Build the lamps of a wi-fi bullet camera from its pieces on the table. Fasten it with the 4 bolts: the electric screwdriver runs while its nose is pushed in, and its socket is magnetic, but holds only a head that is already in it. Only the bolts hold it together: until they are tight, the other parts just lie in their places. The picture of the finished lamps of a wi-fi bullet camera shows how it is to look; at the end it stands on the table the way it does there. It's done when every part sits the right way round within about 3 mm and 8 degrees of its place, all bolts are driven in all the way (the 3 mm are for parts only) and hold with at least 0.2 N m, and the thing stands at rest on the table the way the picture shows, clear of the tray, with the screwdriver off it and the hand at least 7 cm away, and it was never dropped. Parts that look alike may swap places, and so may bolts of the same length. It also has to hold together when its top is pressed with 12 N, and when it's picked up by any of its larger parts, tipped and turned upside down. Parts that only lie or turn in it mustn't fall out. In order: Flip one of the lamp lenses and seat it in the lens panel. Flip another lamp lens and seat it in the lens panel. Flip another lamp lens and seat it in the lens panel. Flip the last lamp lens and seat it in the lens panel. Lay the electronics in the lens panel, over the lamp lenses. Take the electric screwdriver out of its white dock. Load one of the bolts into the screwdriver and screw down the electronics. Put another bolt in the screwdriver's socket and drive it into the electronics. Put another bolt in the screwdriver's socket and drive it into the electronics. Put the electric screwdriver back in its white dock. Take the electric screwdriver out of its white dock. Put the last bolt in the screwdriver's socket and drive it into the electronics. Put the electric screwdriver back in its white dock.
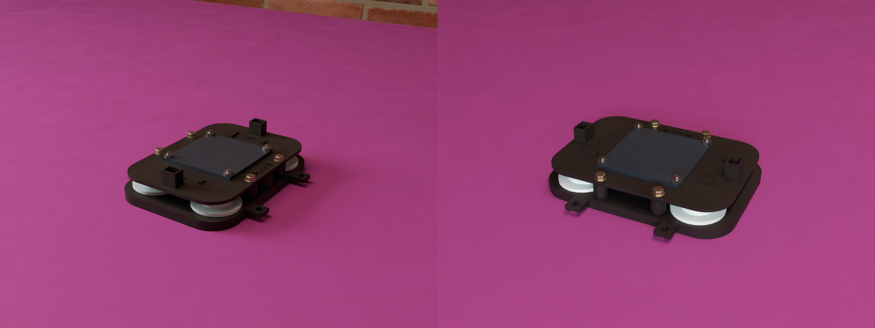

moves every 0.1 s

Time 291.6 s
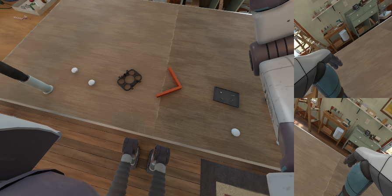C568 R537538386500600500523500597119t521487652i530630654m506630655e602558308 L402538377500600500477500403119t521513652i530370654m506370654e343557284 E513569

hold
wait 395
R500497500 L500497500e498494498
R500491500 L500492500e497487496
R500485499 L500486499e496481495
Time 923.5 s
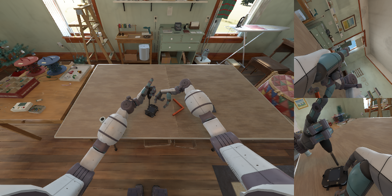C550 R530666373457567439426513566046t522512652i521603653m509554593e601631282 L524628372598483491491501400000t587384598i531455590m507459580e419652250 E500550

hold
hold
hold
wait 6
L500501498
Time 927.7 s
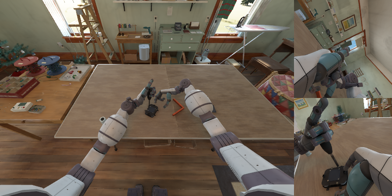C550 R530666373457567439426513566046t522512652i521603653m509554593e601631282 L524629372598483491491501400000t587384598i531455590m507459580e420652249 E500550

L499499500
hold
L499500499
hold
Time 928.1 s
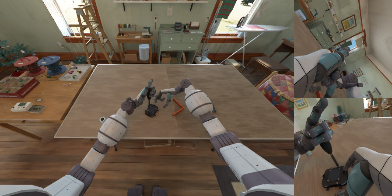C550 R530666373457567439426513566046t522512652i521603653m509554593e601631282 L524629372598483491491501400000t587384598i531455590m507459580e420652249 E500550

L500500499
L501499499
L502499499
L502499501
L500500502
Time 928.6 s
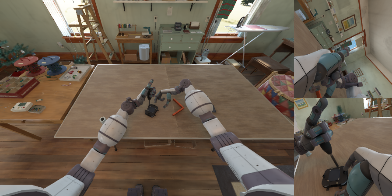C550 R530666373457567439426513566046t522512652i521603653m509554593e601631282 L525629372598483491491501400000t587384598i531455590m507459580e420652249 E500550

hold
L499500500
L499499499
hold
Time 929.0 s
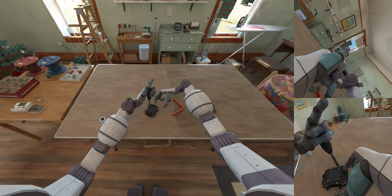C550 R530666373457567439426513566046t522512652i521603653m509554593e601631282 L524629372598483491491501400000t587384598i531455590m507459580e420652249 E500550

L500500499
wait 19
L500500500
hold
hold
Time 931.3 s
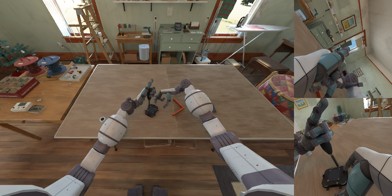C550 R530666373457567439426513566046t522512652i521603653m509554593e601631282 L524630372598483491491501400000t587384598i531455590m507459580e420652248 E500550

hold
hold
hold
L500500500
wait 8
Le530509488
hold
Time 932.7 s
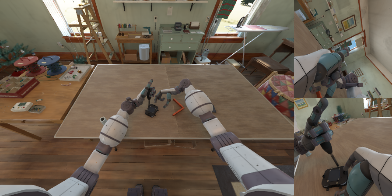C550 R530666373457567439426513566046t522512652i521603653m509554593e601631282 L524630372598483491491501400000t587384598i531455590m507459579e426654246 E500550

Lm501498495
hold
hold
R499500500
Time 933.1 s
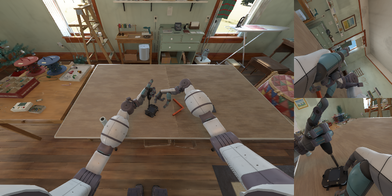C550 R530666373457567439426513566046t522512652i521603653m509554593e601631282 L524630372598483491491501400000t587384598i531455590m507459579e428655245 E500550

hold
hold
hold
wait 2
L500500500
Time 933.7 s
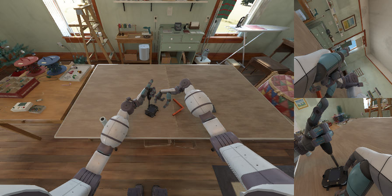C550 R530666373457567439426513566046t522512652i521603653m509554593e601631282 L524630372598483491491501400000t587384598i531455590m507459579e428655245 E500550

hold
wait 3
L499500499
hold
L500499499
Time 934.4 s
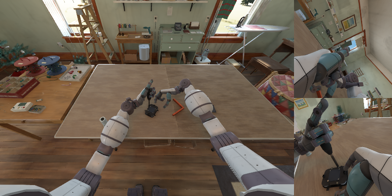C550 R530666373457567439426513566046t522512652i521603653m509554593e601631282 L524630372598483491491501400000t587384598i531455590m507459579e428655245 E500550

L501499500i500500495
L501500500
L501500501m500498495
hold
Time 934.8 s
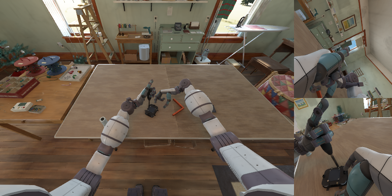C550 R530666373457567439426513566046t522512652i521603653m509554593e601631282 L524630372598483491491501400000t587384598i531455590m507459579e429655245 E500550

L500499501
L499499500m500498495
L498500499
hold
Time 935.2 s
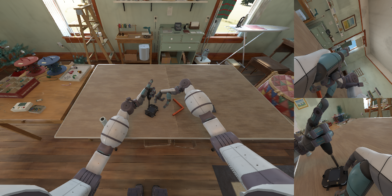C550 R530666373457567439426513566046t522512652i521603653m509554593e601631282 L524630372598483491491501400000t587384598i531455590m507459579e428655245 E500550

L500500499
L501499499
L502499499
hold
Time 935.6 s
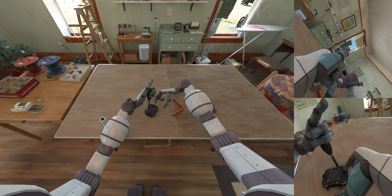C550 R530666373457567439426513566046t522512652i521603653m509554593e601631282 L524630371598483491491501400000t587384598i531455590m507459579e429655245 E500550

L501500501
L500500501
L499499500
hold
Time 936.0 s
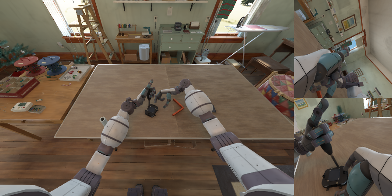C550 R530666373457567439426513566046t522512652i521603653m509554593e601631282 L524630372598483491491501400000t587384598i531455590m507459579e428655245 E500550

hold
L500500500
hold
L500500500
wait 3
Le533507490
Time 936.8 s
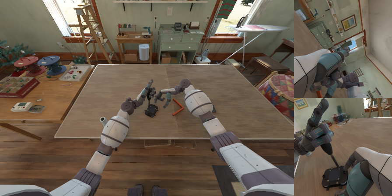C550 R530666373457567439426513566046t522512652i521603653m509554593e601631282 L524630372598484491491501400000t587384598i531455590m507459579e429655245 E500550

L500500500e530507490
L502503499e505501498
L499502500e488498504
L498503500e488498503
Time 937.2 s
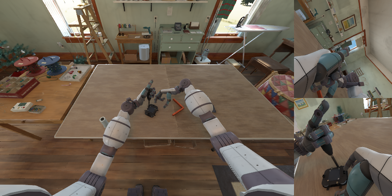C550 R530666373457567439426513566046t522512652i521603653m509554593e601631282 L524631372598483491491501400000t587384598i531456590m507459579e435656243 E500550

L499504500e488498502
L500505499e488498502
L500506499e490498502
L500507501e491498502
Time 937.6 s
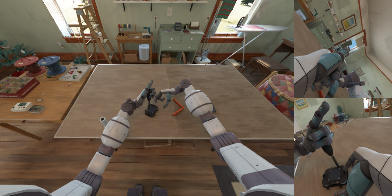C550 R530666373457567439426513566046t522512652i521603653m509554593e601631282 L524632372598484491491501400000t587384598i531455590m507459579e430656244 E500550

L500506501e492498503
L500506501e492499502
L499506501499500499500e493499502
L499507501e494499501
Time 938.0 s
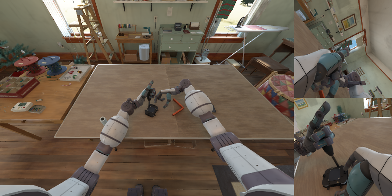C550 R530666373457567439426513566046t522512652i521603653m509554593e601631282 L524633372599485491491501400000t587384598i531455590m507459579e426654247 E500550

hold
L499507500
L499507500m500498494
hold
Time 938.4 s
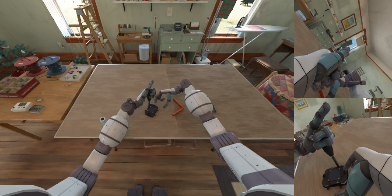C550 R530666373457567439426513566046t522512652i521603653m509554593e601631282 L525633372599486491491502400000t587384598i531455590m507459579e424654247 E500550

L498508501e506502496
hold
hold
hold
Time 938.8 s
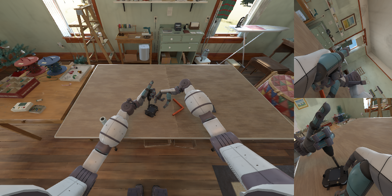C550 R530666374457567439426513566046t522512652i521603653m509554593e601631282 L524633372599486491491502400000t587384598i531455590m507459579e423654248 E500550

hold
hold
hold
hold
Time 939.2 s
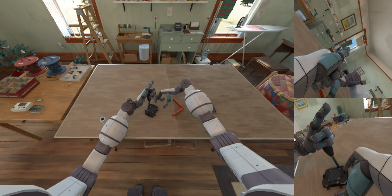C550 R530666374457567439426513566046t522512652i521603653m509554593e601631282 L524633372599486491491502400000t587384598i531455590m507459579e423654248 E500550

hold
hold
hold
hold
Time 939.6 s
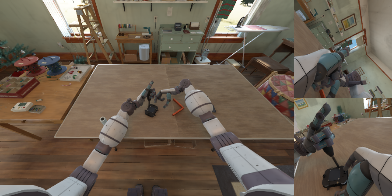C550 R530666374457567439426513566046t522512652i521603653m509554593e601631282 L524633372599486491491502400000t587384598i531455590m507459579e423654247 E500550

hold
hold
hold
hold
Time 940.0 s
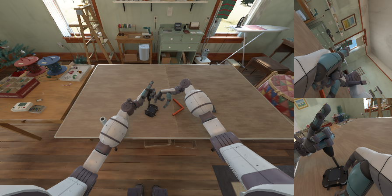C550 R530666374457567439426513566046t522512652i521603653m509554593e601631282 L524634372599486491491502400000t587384598i531455590m507459579e424654247 E500550

hold
hold
hold
hold
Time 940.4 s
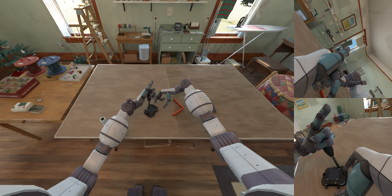C550 R530666374457567439426513566046t522512652i521603653m509554593e601631282 L524634372599485491491502400000t587384598i531455590m507459579e424654247 E500550

hold
hold
hold
Li500500494
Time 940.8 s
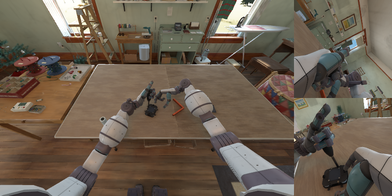C550 R530666374457567439426513566046t522512652i521603653m509554593e601631282 L524634372599486491491502400000t587384598i531456590m507460579e423654247 E500550

hold
Lm500497494
hold
hold
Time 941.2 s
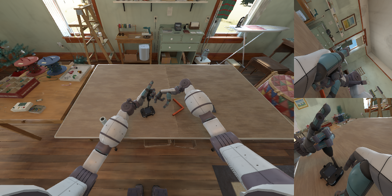C550 R530666374457567439426513566046t522512652i521603653m509554593e601631282 L524634372599486491491501400000t588384598i531456590m507461577e423654247 E500550

hold
Lm500497494
hold
hold
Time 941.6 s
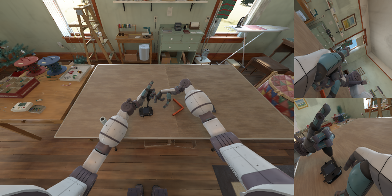C550 R530666374457567439426513566046t522512652i521603653m509554593e601631282 L524634372599486491491501400000t588384598i531456590m507461576e423654247 E500550

hold
hold
hold
hold
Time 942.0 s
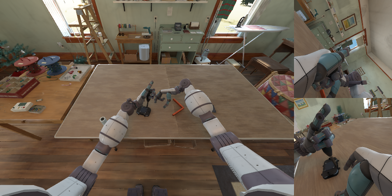C550 R530666374457567439426513566046t522512652i521603653m509554593e601631282 L524634372599487491491501400000t588384598i531457589m507462576e423654247 E500550

hold
hold
hold
hold
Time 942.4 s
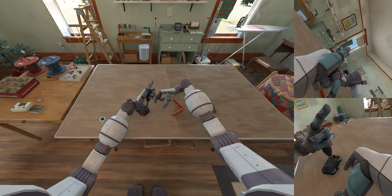C550 R530666374457567439426513566046t522512652i521603653m509554593e601631282 L524634372599487491491501400000t588384598i531456590m507462576e423653247 E500550

hold
Lm500496495
hold
hold
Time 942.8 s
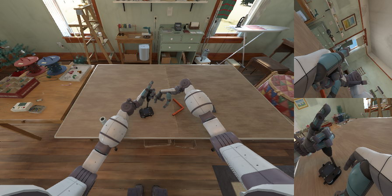C550 R530666374457567439426513566046t522512652i521603653m509554593e601631282 L524634372599486491491501400000t587384598i531456590m507462576e423653247 E500550

hold
hold
hold
hold
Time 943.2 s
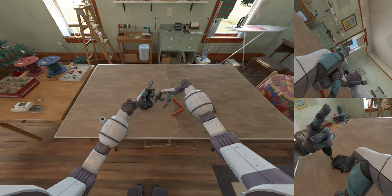C550 R530666374457567439426513566046t522512652i521603653m509554593e601631282 L524634372599487491491501400000t587384598i531456590m507462576e423653247 E500550

hold
hold
hold
hold
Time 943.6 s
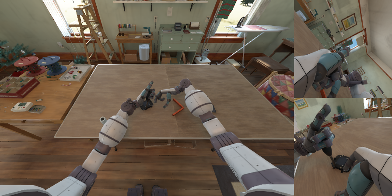C550 R530666374457567439426513566046t522512652i521603653m509554593e601631282 L524634372599487491491501400000t587384598i531456590m507462576e423653247 E500550

hold
hold
hold
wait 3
R500501500
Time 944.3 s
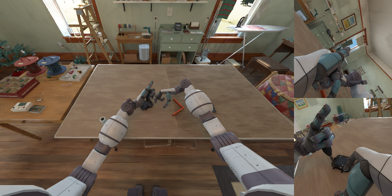C550 R530666374457567439426513566046t522512652i521603653m509554593e601631282 L524634372599487491491501400000t587384598i531456590m507462576e423653247 E500550

R498502498 L500502500
R496503494 L500500500
R492505488 L501498500
R489506484 L501498500
